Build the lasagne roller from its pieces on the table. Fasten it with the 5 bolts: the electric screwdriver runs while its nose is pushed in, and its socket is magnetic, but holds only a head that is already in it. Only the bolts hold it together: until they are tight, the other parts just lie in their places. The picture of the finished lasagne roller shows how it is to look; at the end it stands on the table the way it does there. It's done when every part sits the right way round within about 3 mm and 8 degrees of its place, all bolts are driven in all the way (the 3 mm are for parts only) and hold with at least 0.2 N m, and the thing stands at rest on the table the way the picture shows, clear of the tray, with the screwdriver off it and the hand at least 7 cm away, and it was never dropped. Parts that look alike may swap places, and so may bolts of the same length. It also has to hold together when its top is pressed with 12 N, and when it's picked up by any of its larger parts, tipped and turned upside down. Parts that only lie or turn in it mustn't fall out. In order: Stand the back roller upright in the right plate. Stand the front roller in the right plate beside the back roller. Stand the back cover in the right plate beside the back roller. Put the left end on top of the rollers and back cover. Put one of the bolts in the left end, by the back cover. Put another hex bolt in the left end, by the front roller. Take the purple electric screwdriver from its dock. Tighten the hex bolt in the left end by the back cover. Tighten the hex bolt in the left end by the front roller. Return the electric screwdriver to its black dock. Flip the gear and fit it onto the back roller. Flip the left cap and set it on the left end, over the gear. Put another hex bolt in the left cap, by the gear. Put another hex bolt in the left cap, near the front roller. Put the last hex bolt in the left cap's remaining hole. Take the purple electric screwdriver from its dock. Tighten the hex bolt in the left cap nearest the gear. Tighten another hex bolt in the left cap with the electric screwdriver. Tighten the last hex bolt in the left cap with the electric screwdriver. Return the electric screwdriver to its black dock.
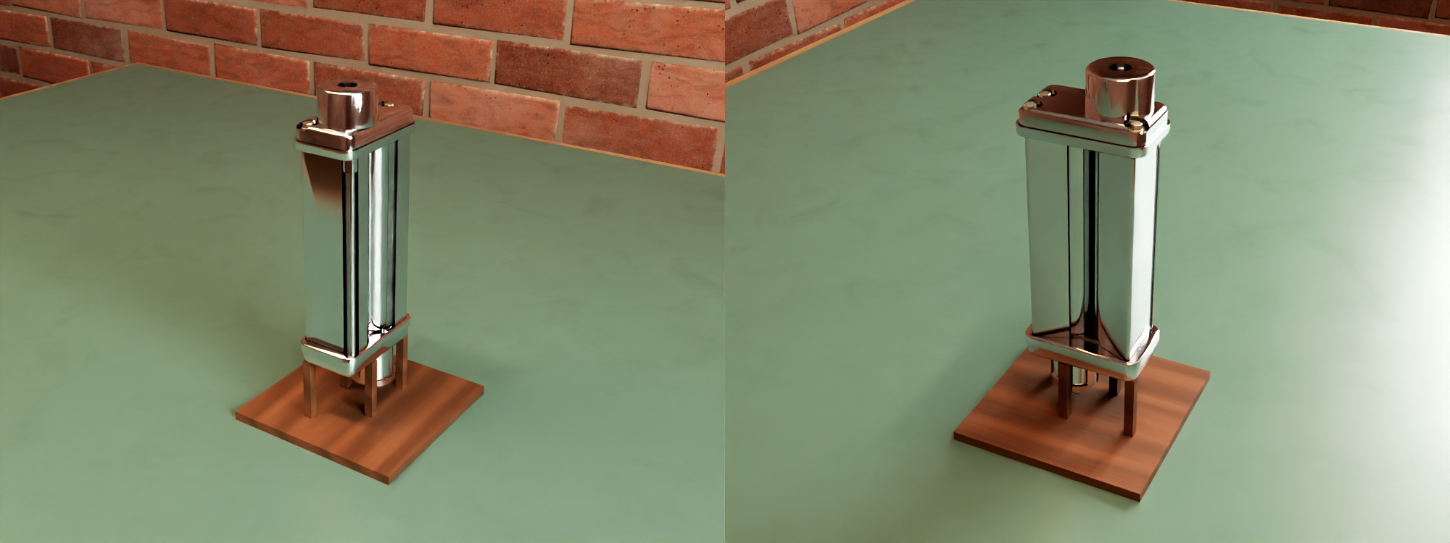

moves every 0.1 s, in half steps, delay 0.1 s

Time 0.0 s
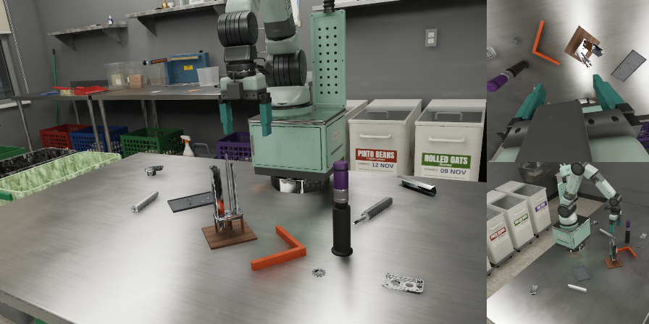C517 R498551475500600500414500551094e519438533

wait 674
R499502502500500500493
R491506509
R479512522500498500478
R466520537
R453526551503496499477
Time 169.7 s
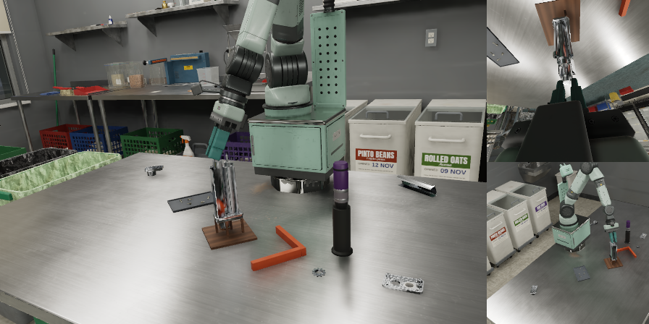C517 R476565478458590485534499406015e533445518

R500502500
R500502500
R500504500
R500506500
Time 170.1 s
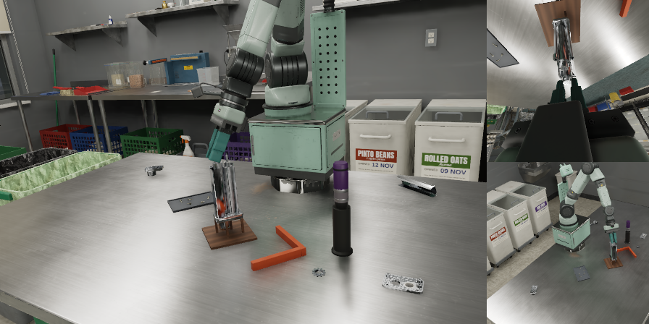C517 R476566478458590485534499406015e534445517

R499506502
R499506502
R500506500
R500504500
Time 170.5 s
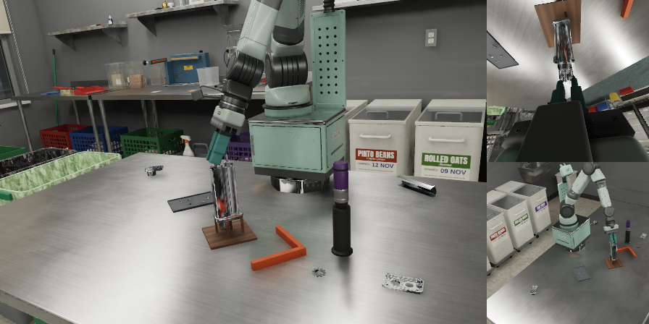C517 R475568479459590484534499406015e534447515

R500502500
R502502501
R503502499
hold
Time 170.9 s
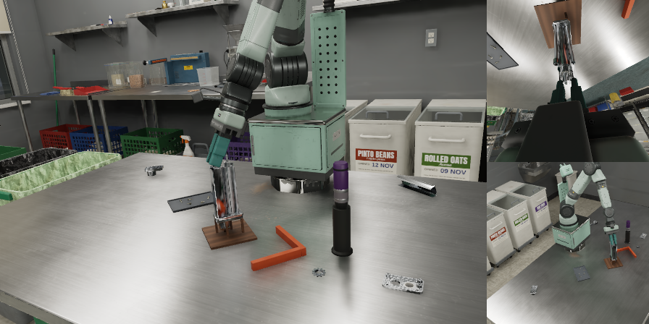C517 R475569479459590484534499406015e534447514

hold
hold
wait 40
R500502500500500500514
R500502500500500500507
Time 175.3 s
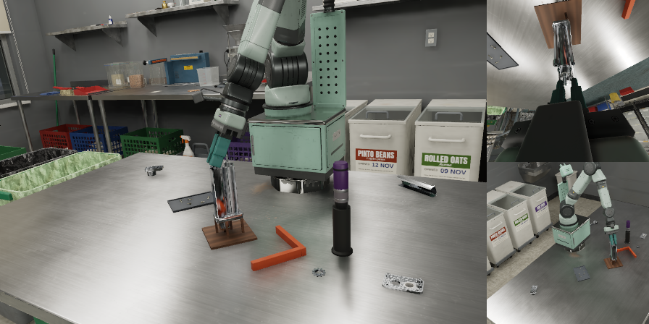C517 R476569478458590485534500406015e535448514

hold
hold
R499500502
hold
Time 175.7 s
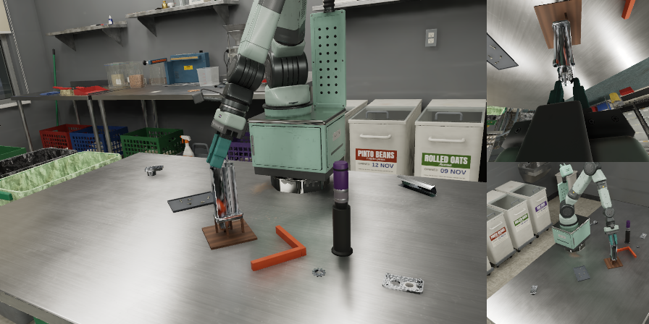C517 R476570478458590485534500406022e535448513

R499498502
R500490500
R500482500
R500486500502494495500
R500494500508488488500
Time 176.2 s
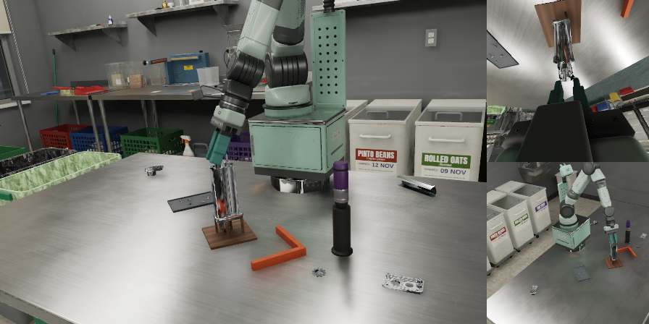C517 R476567479459590485534500406022e534446516

R498500499510482483500
R501502498513478480500
R501504498515474476500
R503504499517470472500
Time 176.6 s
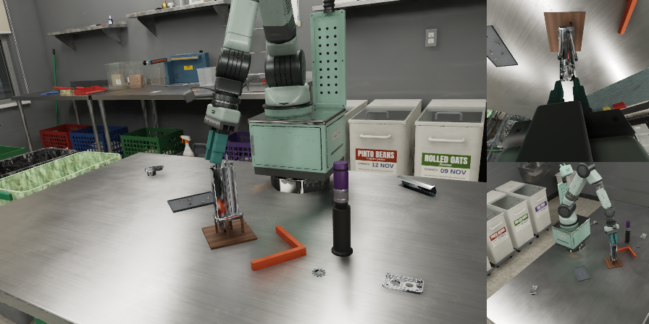C517 R476567478472595488547502412022e518443523

R503504499517470471500
R503502497517472472500
R503504497513476475500
R503506499510482483500
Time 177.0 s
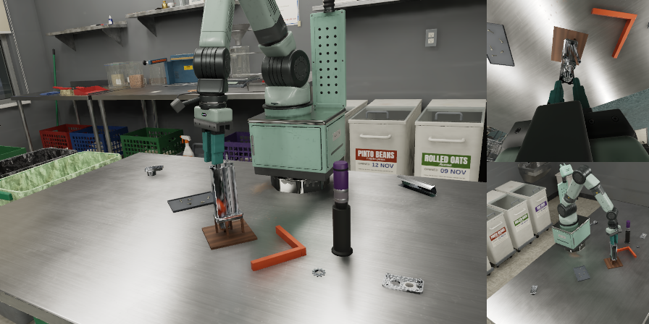C517 R476568478493600496564501423022e500446528

R503510499507490490500
R503512499502496495500
R500516500e496508489
R498510499500500500500
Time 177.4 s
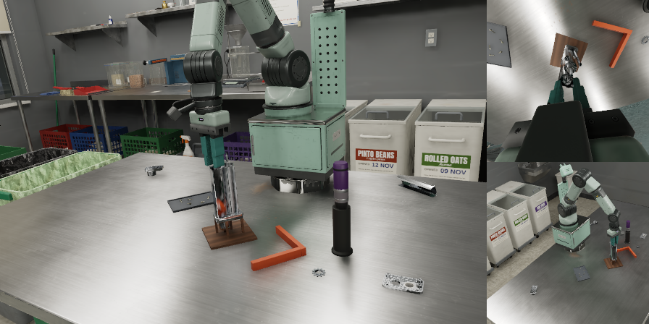C517 R477570478500600499569499428022e494449528

hold
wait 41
R500500500500500500493
hold
hold
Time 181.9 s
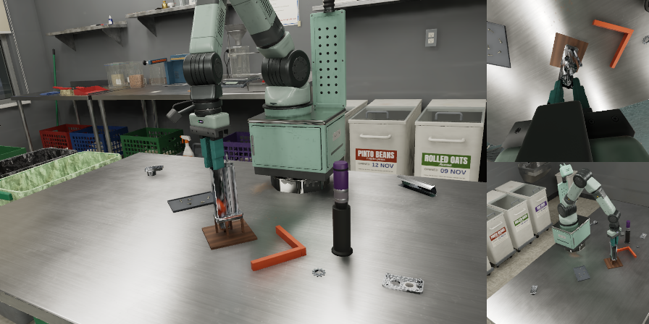C517 R476571478500600500569500428022e494449527

R500500500500500500494
hold
hold
R500498500500500500504
R500492500
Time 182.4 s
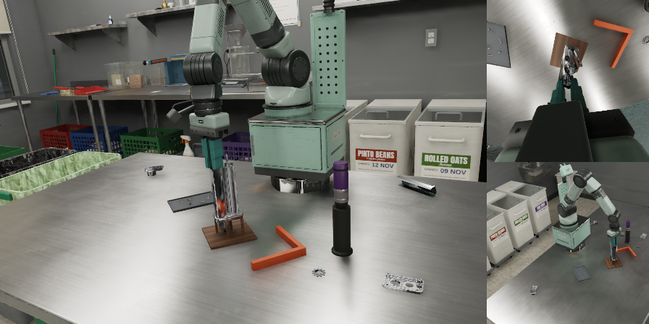C517 R476571478500600500569500428015e494449527

R500482500
R500476500500502500500
R498474499500508500500
R497484501500520500500
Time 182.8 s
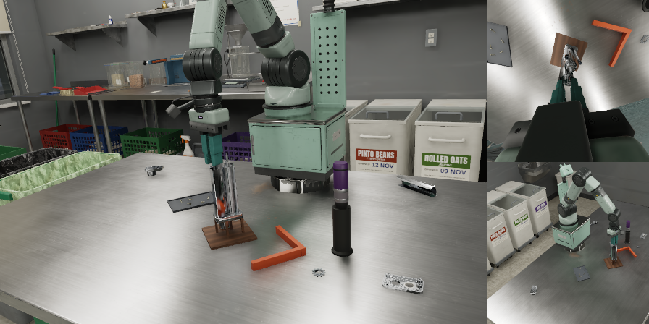C517 R476568478500600499569500427015e495448528

R497492501500532500500
R498496504500546500500
R498496505500556500500
R498496505500562500500
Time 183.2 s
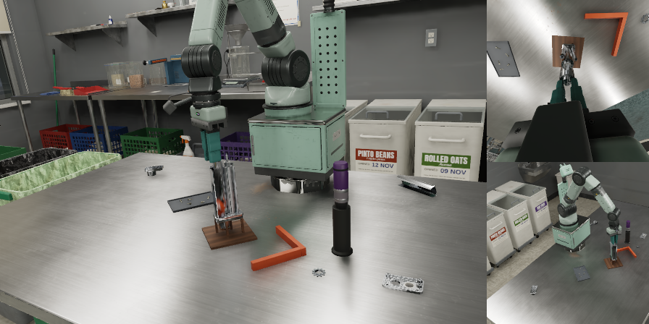C517 R476566478500600499547499412015e497447529

R498498504501564498500
R498498504503564499500
R500498504500562500500
R501496507500560500500
